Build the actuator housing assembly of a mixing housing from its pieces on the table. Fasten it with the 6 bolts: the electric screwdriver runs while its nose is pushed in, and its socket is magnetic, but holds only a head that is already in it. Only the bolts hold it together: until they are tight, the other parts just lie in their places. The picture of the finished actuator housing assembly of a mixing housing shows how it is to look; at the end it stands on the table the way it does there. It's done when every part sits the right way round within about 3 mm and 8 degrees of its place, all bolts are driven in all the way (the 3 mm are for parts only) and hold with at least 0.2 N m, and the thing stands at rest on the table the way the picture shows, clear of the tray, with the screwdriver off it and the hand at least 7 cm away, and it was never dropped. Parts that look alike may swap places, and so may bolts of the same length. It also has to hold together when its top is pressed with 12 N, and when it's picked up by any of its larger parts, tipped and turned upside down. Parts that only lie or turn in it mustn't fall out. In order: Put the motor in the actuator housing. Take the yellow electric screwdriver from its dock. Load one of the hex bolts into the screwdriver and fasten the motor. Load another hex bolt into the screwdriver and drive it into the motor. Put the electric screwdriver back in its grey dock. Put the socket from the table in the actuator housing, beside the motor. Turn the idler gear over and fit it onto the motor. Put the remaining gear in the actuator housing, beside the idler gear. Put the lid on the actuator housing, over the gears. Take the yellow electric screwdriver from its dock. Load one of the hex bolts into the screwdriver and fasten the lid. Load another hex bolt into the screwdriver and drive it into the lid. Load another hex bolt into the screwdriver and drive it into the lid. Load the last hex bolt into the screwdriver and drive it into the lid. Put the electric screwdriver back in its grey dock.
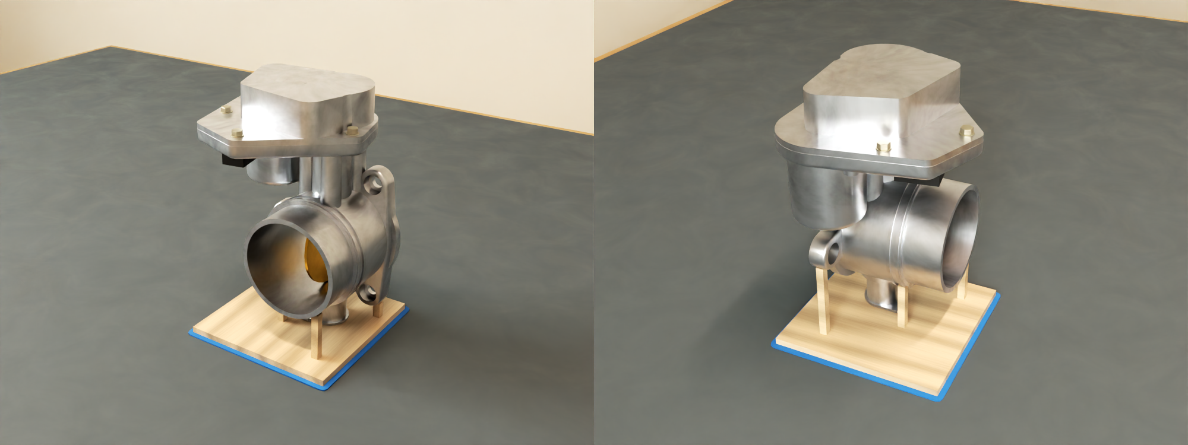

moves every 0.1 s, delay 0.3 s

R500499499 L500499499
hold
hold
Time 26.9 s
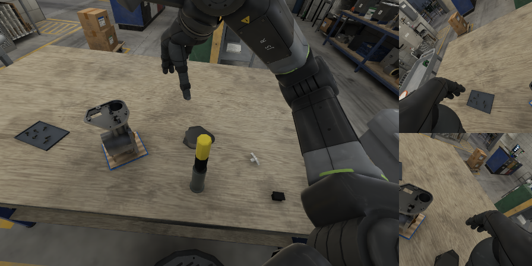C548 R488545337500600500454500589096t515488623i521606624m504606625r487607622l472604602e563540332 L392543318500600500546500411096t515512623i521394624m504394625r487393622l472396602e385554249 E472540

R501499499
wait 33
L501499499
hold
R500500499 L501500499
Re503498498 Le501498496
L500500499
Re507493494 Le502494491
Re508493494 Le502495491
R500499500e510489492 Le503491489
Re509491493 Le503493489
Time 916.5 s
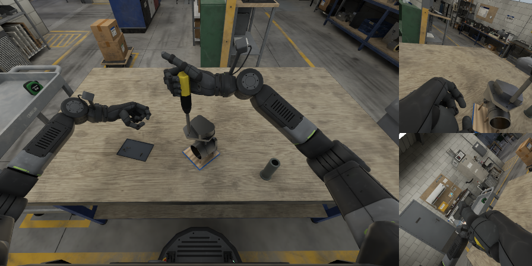C551 R475556338418501443443502582000t565595580i522548576m505546576r488545576l471548575e585586300 L448607355578556471465501406006t517468606i518437608m507457574r490460566l479461560e383590271 E500550

hold
hold
hold
hold
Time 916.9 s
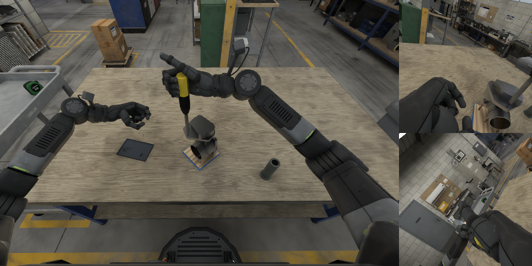C551 R473556338418501443443502582000t565595580i522548576m505546576r488545576l471548575e584587300 L448607355578556471465501406006t517468606i518437608m507457574r490460566l479461560e383590271 E500550

hold
hold
hold
hold
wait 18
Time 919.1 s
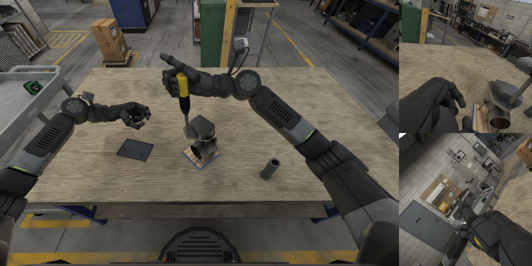C551 R474556338418501443443502582000t565595580i522548576m505546576r488545576l471548575e584587300 L448607355578556471465501406006t517468606i518437608m507457574r490460566l479461560e383590271 E500550

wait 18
R501500498
R501502498
R501504498
R501504499
R501505499
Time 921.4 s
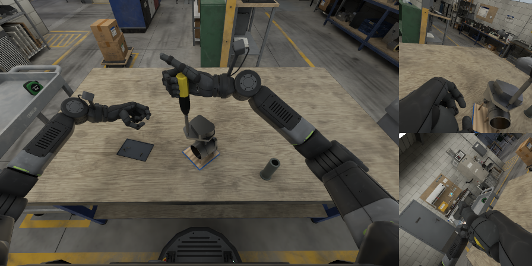C551 R473557338418501443443502582000t565595580i522548576m505546576r488545576l471548575e584587300 L448607355578556471465501406006t517468606i518437608m507457574r490460566l479461560e383590271 E500550

R501505499
hold
hold
hold
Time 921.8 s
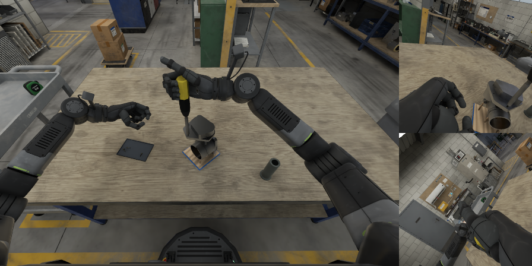C551 R473560338418501443443502582000t565595580i522548576m505546576r488545576l471548575e584589299 L448607355578556471465501406006t517468606i518437608m507457574r490460566l479461560e383590271 E500550

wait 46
R501502499
R501504499
R501505499
R501505499
R501505499
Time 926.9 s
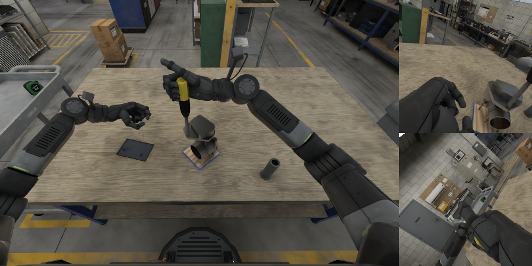C551 R473560338418501443443501582000t566595580i522548576m505546576r488545576l471548575e584589299 L448607355578556471465501406006t517468606i518437608m507457574r490460566l479461560e383590271 E500550

R502506499
hold
hold
hold
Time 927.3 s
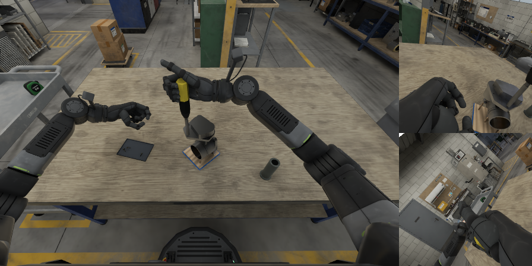C551 R473561338418502443443501582000t566595580i522548575m505546576r488545576l471548575e584589299 L448607355578556471465501406006t517468606i518437608m507457574r490460566l479461560e383590272 E500550

hold
R501504500
hold
hold
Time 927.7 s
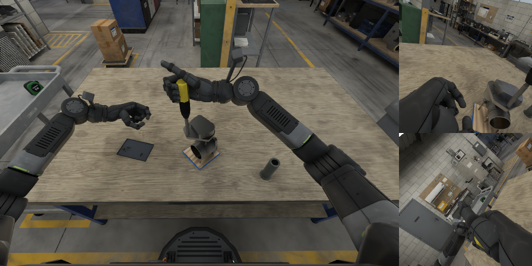C551 R473561338418502443443501582000t566595580i522548575m505546576r488545576l471548575e584590299 L448607355578556471465501406006t517468606i518437608m507457574r490460566l479461560e383590272 E500550

R502504500
hold
R502504500
hold
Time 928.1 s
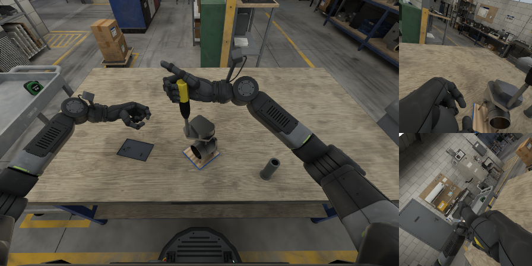C551 R473561338418502443443501582000t566595580i522548575m505546576r488545576l471548575e584590299 L448607355578556471465501406006t517468606i518437608m507457574r490460566l479461560e383590272 E500550

hold
R502504500
hold
hold
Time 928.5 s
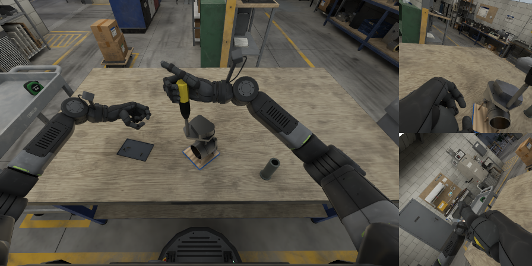C551 R473562338418502443443501582000t566595580i522548575m505546576r488545576l471548575e584590299 L448607355578556471465501406006t517468606i518437608m507457574r490460566l479461560e383590272 E500550

R501504500
hold
hold
R502504500
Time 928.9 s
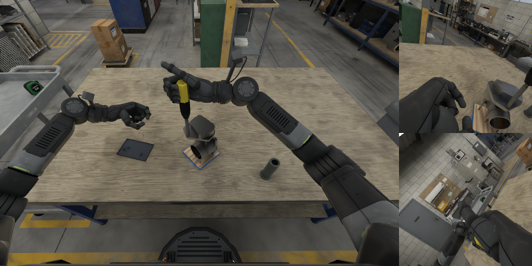C551 R473562338418502443443501582000t566595580i522548575m505546576r488545576l471548575e584590299 L448607355578556471465501406006t517468606i518437608m507457574r490460566l479461560e383590272 E500550

hold
hold
hold
R502504500
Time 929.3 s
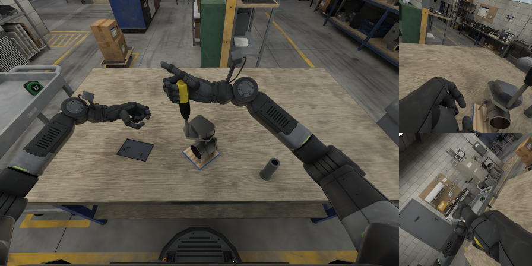C551 R473562338418502443443501582000t566595580i522548575m505546576r488545576l471548575e584590299 L448607355578556471465501406006t517468606i518437608m507457574r490460566l479461560e383590272 E500550

Rm500500496r500500497
R501504500
Rl500499498
hold
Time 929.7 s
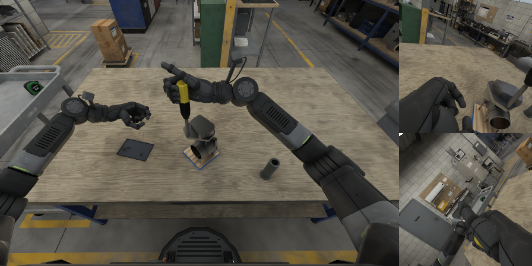C551 R473562338418502443443501582000t566595580i522548576m505545576r488544575l471547575e583590299 L448607355578556471465501406006t517468606i518437608m507457574r490460566l479461560e383590272 E500550

hold
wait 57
R502501500 L500500500498500502500
R501498499 L497503500494499504500
R501493499 L493506501489497508500
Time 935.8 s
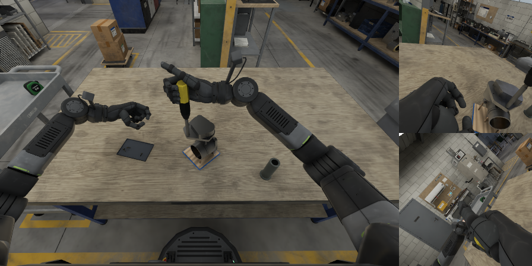C551 R473562338418502443443501582000t566595580i522548575m505545576r489544576l471547575e584590299 L448607355578556471465501406006t517468606i518437608m507457574r490460566l479461560e383590272 E500550

R501488498 L489510500483495511500
R502480498 L487511500480493515500
R502470498 L485512499478491517500
R507466501 L484512499478488519500
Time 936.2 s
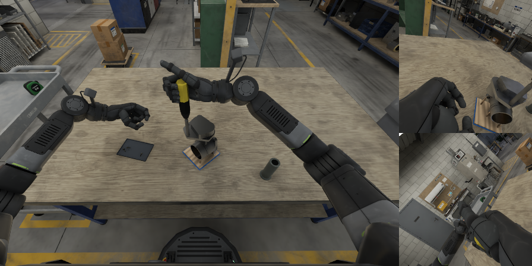C551 R473561338418502443443502582000t566595580i522548575m505545576r489544576l471547575e584589299 L446609355575558468468489406006t517468606i518437608m507457574r490460566l479461560e382588273 E500550

R514465506 L483514499480486519500
R523467511501500501500 L484515499482484520500
R528473513 L484515498484483521500
R527481512 L485513498486481521500
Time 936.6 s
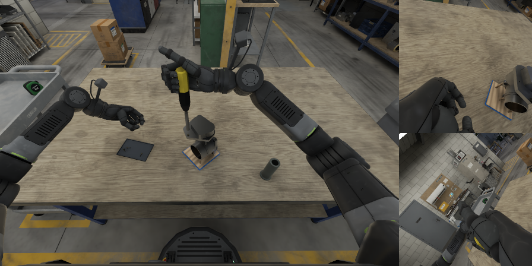C551 R474551338418501443443502582000t566595580i522548575m505545576r489544576l471547575e584585302 L440615355566563459486457411006t517468606i518437608m507457574r490460566l479461560e381582277 E500550

R523486509 L485513497488479521500
R515491505 L485513497491478521500
L485512497494477521500
R502497499 L486511497496476520500
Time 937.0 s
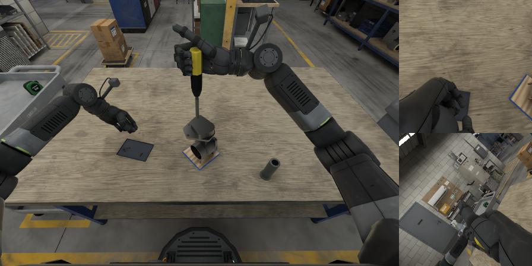C551 R485541344418500443443501582000t566595580i522548575m505545576r489544576l471547575e588580302 L432622355557572461526439425006t517468606i518437608m507457574r490460566l479461560e381577281 E500550

L486511497498476520500
L487512497501476519500
L487511497503476520500
L488512496505475519500
